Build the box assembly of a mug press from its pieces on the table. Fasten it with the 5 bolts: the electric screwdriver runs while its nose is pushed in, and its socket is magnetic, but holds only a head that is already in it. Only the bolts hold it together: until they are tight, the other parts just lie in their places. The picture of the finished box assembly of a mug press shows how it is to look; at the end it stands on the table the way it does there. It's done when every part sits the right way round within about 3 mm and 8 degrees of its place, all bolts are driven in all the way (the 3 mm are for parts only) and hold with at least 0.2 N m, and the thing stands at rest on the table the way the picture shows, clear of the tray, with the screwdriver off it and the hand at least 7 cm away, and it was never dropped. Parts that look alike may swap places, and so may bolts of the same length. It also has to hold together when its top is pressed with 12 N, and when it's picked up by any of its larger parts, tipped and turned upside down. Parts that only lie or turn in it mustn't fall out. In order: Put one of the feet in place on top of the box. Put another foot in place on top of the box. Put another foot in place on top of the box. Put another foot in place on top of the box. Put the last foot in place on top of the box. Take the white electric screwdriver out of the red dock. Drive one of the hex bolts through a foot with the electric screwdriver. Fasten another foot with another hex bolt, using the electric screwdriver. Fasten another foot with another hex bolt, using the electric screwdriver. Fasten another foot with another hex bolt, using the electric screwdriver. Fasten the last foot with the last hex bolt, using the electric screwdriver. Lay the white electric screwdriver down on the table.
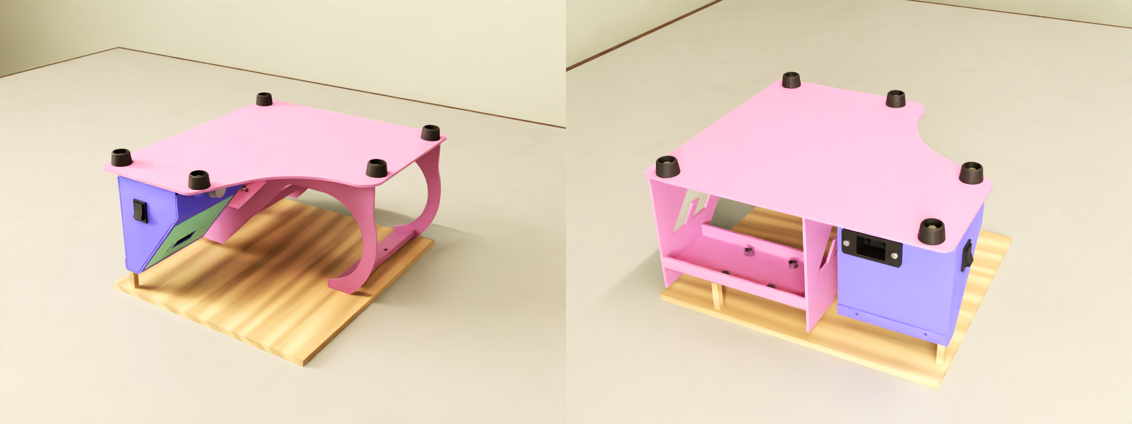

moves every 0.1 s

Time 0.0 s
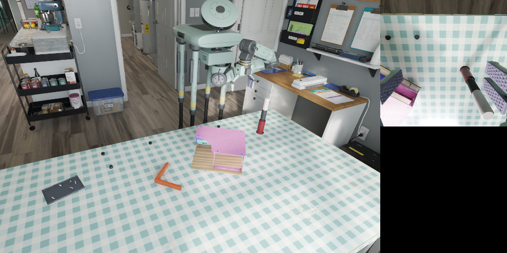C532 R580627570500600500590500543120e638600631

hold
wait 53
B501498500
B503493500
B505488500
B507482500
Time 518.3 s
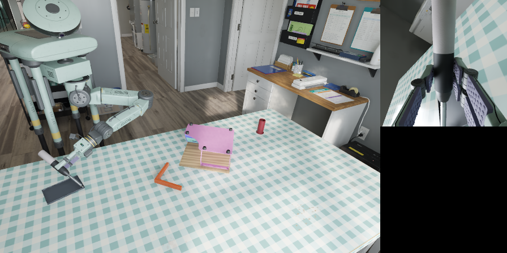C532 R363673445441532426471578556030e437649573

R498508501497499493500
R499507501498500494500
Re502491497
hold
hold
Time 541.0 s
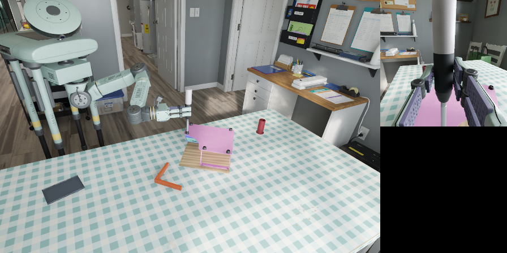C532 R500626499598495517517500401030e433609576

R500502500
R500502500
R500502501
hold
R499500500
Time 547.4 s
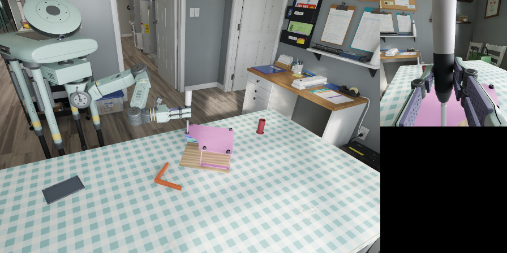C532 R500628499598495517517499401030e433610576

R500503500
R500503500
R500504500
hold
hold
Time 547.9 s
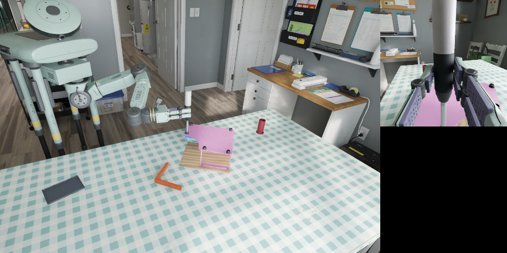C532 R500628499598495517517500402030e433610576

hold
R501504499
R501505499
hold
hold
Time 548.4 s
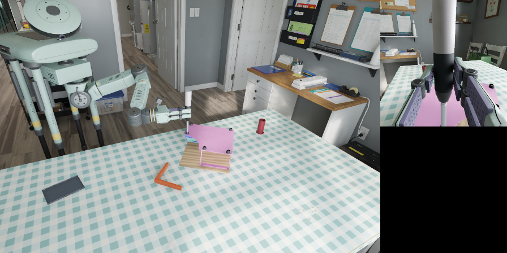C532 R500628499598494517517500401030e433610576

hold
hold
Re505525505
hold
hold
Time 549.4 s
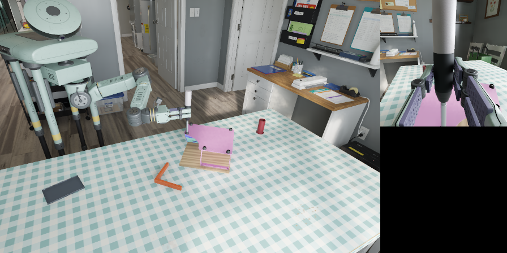C532 R500628499598494517517500402030e435616577

hold
hold
hold
hold
hold
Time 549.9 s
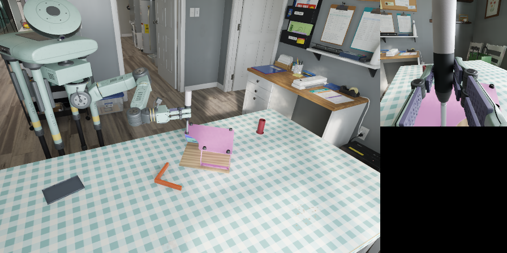C532 R500628499598494517517500402030e435616577

hold
hold
hold
hold
hold
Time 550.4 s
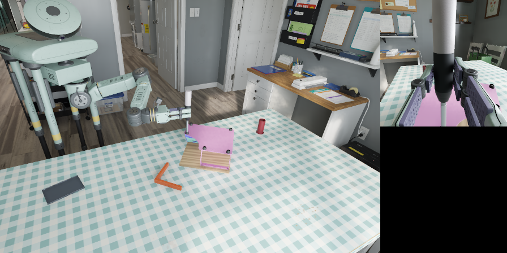C532 R500628499598494517517500402030e435616577

hold
hold
hold
hold
hold
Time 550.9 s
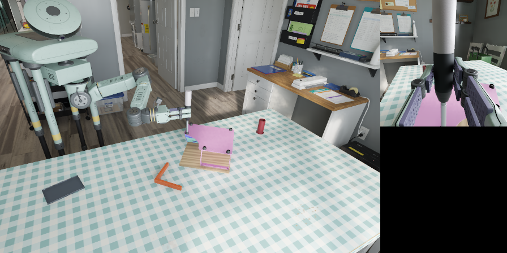C532 R500628499598494517517500402030e435616577

hold
hold
hold
hold
hold
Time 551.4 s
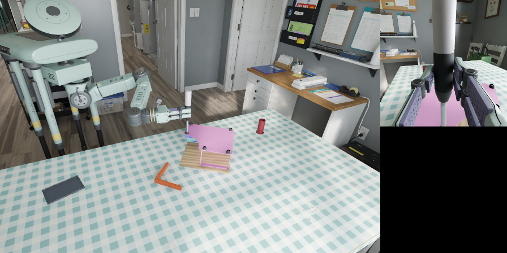C532 R500628499598494517517500402030e435616577

hold
hold
hold
hold
R500502500
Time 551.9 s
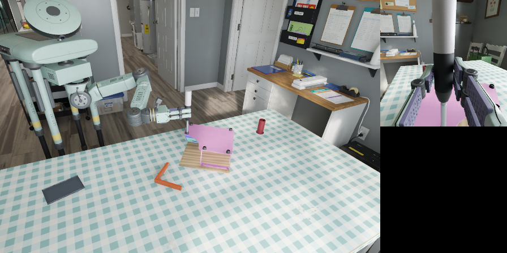C532 R500628499598494517517500402030e435616577

R500499500
R500497499
R500497499
R500497499
hold
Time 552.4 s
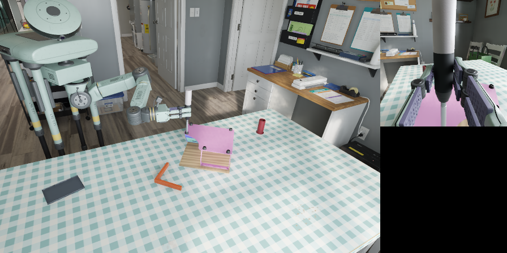C532 R500627499598495517517500402030e434615577

hold
hold
hold
hold
hold
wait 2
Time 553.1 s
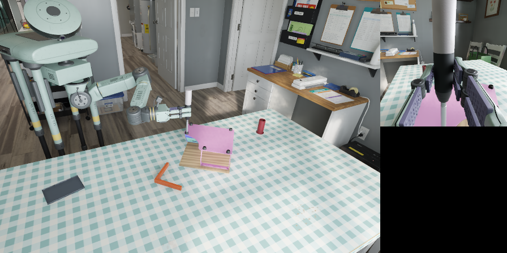C532 R500627499598495517517500401030e434615577

hold
hold
hold
hold
hold
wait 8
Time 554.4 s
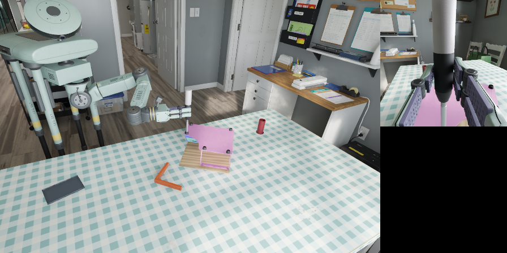C532 R500627499598495517517500401030e434615577

hold
hold
hold
hold
hold
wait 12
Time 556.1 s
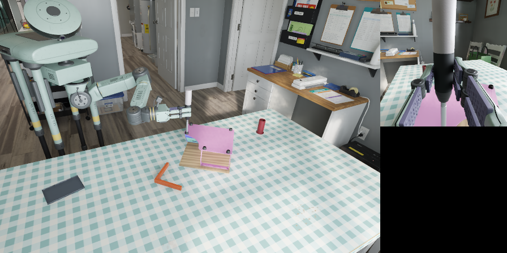C532 R500627499598495517517500401030e434615577

hold
hold
hold
hold
hold
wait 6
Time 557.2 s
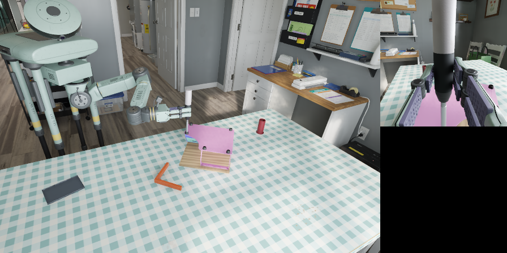C532 R500627499598495517517500401030e434615577

hold
hold
hold
hold
hold
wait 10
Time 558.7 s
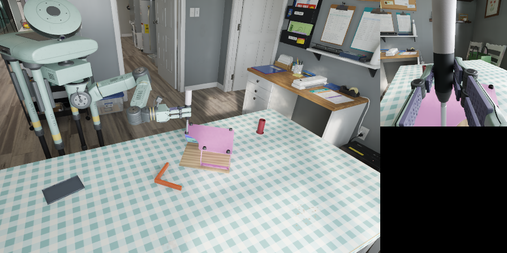C532 R500627499598495517517500401030e434615577

R499499500
R498499500500500499500
R499499500
R501499501
R503499501
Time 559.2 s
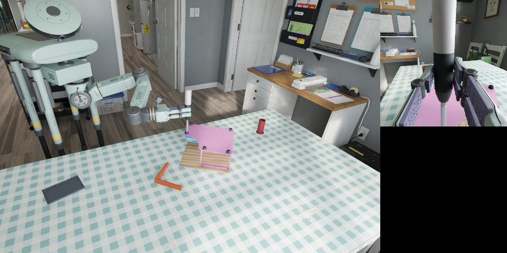C532 R500627499598495517517500401030e434615577

R503499501
hold
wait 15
R500500500
hold
R500501500
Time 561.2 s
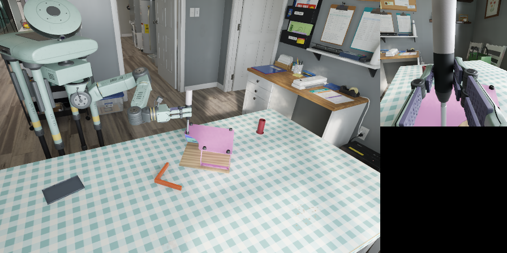C532 R501627499598495517517500401030e434615577

R500501500
hold
R500500500
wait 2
R499499500
hold
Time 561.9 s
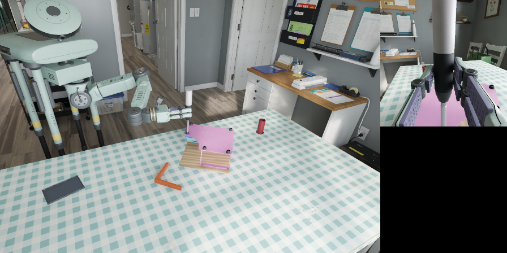C532 R500628499598494517517500401030e434616577

hold
R501499499
R501500500
hold
hold
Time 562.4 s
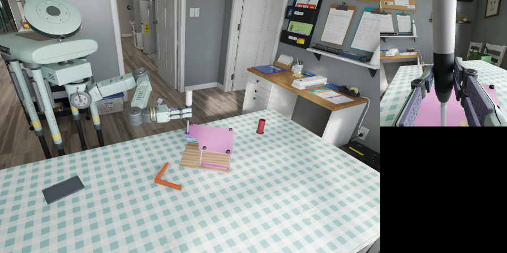C532 R501628499598495517517500401030e434616577

R500500501
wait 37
R500501500
R500502500
R500503500
R501504500
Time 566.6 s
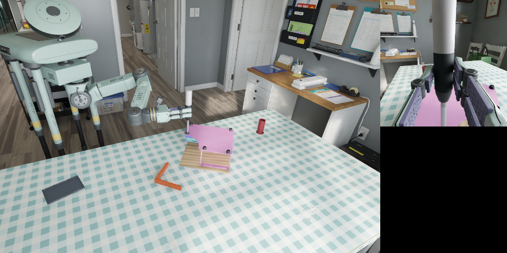C532 R500628499598494517517499401030e435616577

hold
R501504500
hold
hold
R501504500
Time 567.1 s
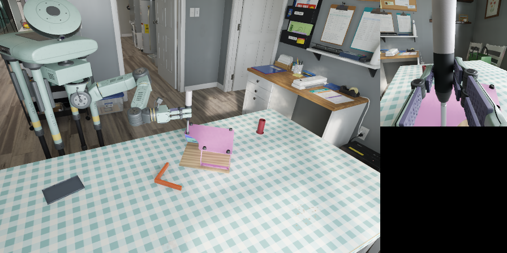C532 R500628499598494517517499401030e435616577

hold
R501505500
hold
hold
hold
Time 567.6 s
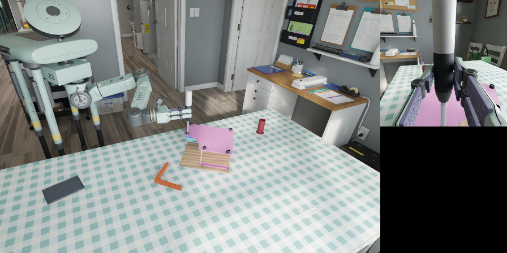C532 R500629499598494517517499401030e435617577

hold
hold
hold
hold
hold
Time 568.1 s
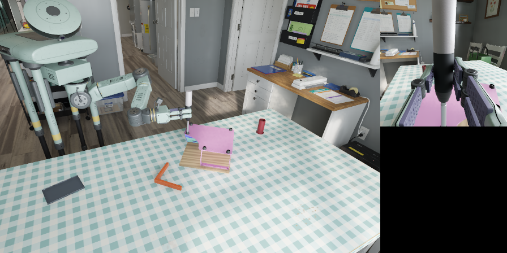C532 R500629499598494517517499401030e435617577

R501504500
R501505500
hold
hold
R501505500
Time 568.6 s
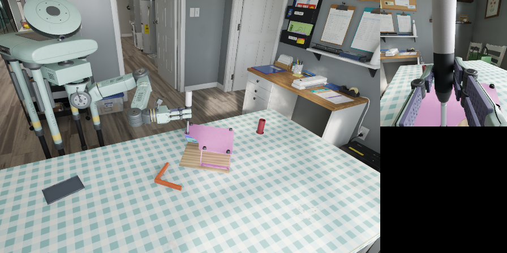C532 R500629499598494517517499401030e435617577

hold
hold
hold
R501505500
hold
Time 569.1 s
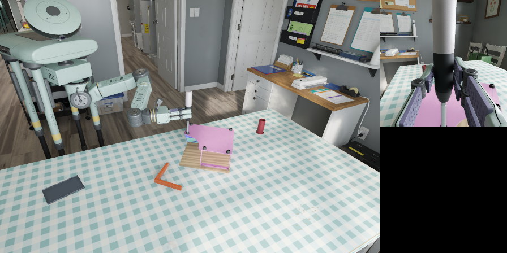C532 R500629499598494517517499401030e435617577

hold
R501505500
hold
R501505500
hold
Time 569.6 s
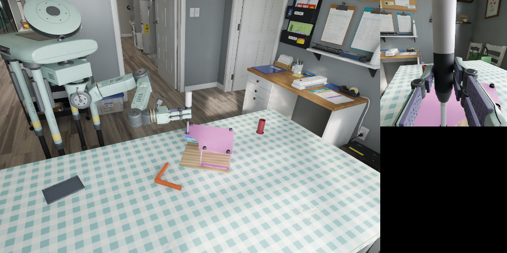C532 R500630499598494517517499401030e435617577

R501505500
hold
R501505500
hold
R501505500
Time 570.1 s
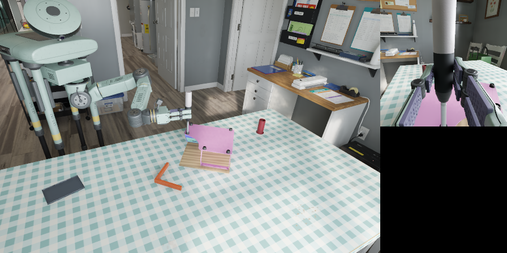C532 R500630499598494517517499401030e435617577

hold
R501505500
R501505500
hold
hold
R501505500
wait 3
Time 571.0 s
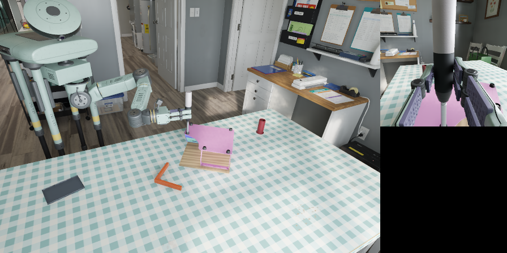C532 R500630499598494517517499402030e435617577

Re508564507
hold
hold
hold
hold
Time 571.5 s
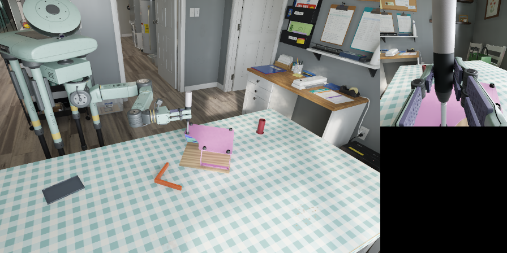C532 R500630499598494517517499401030e437633579

hold
hold
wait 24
R501502500
R501499500
R501496500
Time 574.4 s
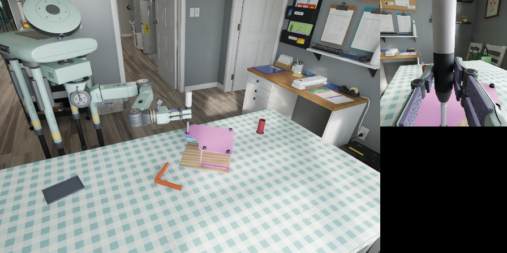C532 R500629499598494517517499401030e437633579

R501494500
R500495500
hold
hold
hold
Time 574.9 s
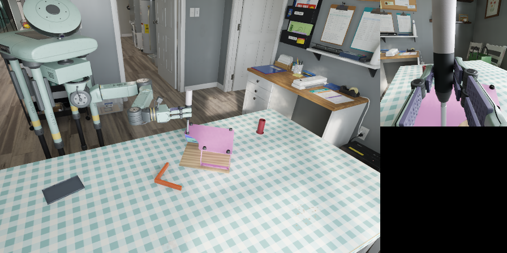C532 R501628499598495517517500401030e437632579

hold
R500496500
R500488500
R500481500
R500480500
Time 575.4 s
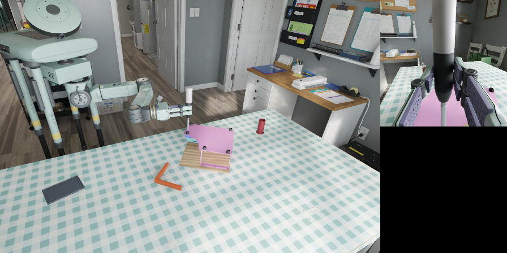C532 R501624499598495517517500402030e437630579

R500483499
R500490499500500499500
hold
hold
hold
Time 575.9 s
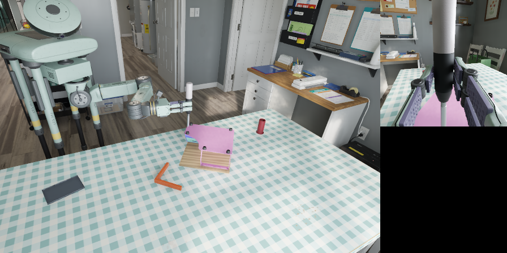C532 R501619499598494517517500402030e437628578

hold
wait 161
R498499500500500501500
R494499499499500503500
R487499497496500506500
R477499493493499511500
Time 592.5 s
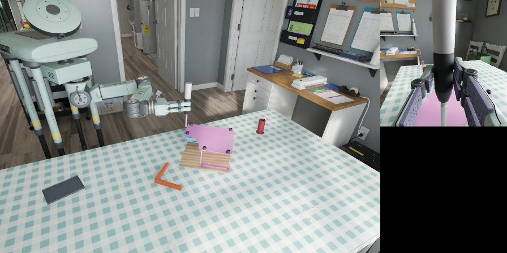C532 R499619498598498517517499401030e437628578

R471502490491499516500
R470510488487498519500e505500481
R471520489483496520500e501477487
R476529492482494520500e498470494
R479535494480492521500e498483496
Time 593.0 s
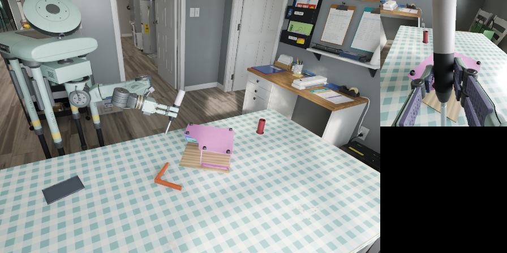C532 R483628494591538517526481405030e438622571

R482539494480491521500e500497497
R482539494481489521500e500498499
R483537494482488521500e499495500
R485538494483486521500e498494502
R485538495484485521500e498493503
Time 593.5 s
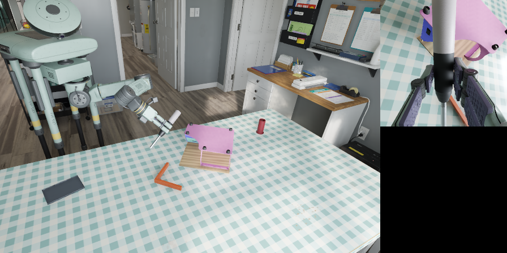C532 R474649491564576514555468423030e437620570

R484538495485485521500e498493505
R483538494487484522500e498492503
R482538492488483522500e498494500
R484535493490484521500e501506499
R487530495492486519500
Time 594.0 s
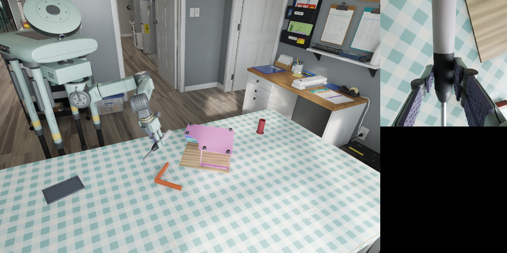C532 R465670487524597509586483451030e437619571

R490526497495488515500
R493523498497491511500
R496518498498495507500
R497513499499497504500
R498511499e501504499
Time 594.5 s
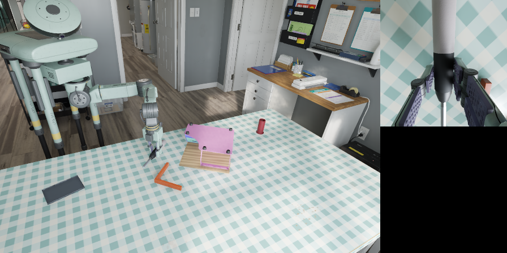C532 R461682486503600505594499465030e439629571

R499510499500499501500
R499509499
R500509500
R501504500
hold
